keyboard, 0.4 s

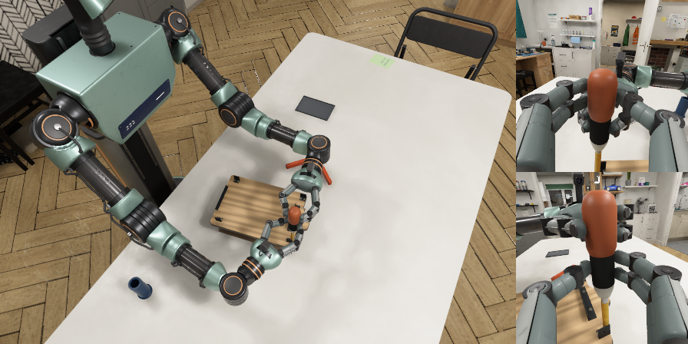R 50 880 408, 66 1 75, 75 0 -66, 22, tips 0 -19 145, 12 20 146, -12 20 147. L 57 834 417, -37 -1 -93, -93 0 37, 27, tips 0 22 145, 12 -22 146, -12 -22 145. Base. Camera 1088, -4 83 56, 100 5 0

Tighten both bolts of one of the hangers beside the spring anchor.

R> f6 x15 L> f5 w1 x15
